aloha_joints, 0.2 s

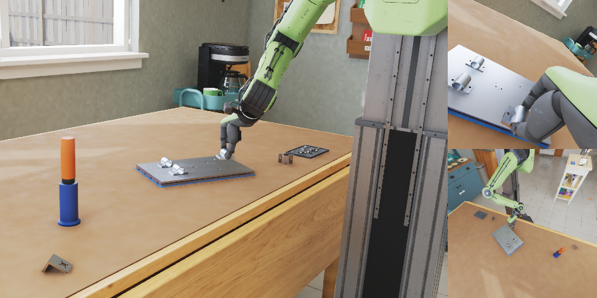R joints -44 38 118 -103 146, 103 -431 82, 0 -13 -99, -57 -82 11, 5, tips 16 33 124, 15 61 126, 6 45 63, -10 43 56. Torso joints 818. Base. Camera 1325 336 466, -82 -52 -25, -55 84 5
[-0.774, 0.661, 2.056, -1.792, 2.545, 0.05, 0.016, 0.033, 0.124, 0.015, 0.061, 0.126, 0.006, 0.045, 0.063, -0.010, 0.043, 0.056, 0.818, 0.000, 0.000, 0.000]

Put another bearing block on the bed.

[-0.766, 0.659, 2.052, -1.797, 2.538, 0.00, 0.016, 0.045, 0.120, 0.018, 0.044, 0.120, 0.006, 0.045, 0.063, -0.010, 0.043, 0.056, 0.818, -0.020, 0.000, 0.000]
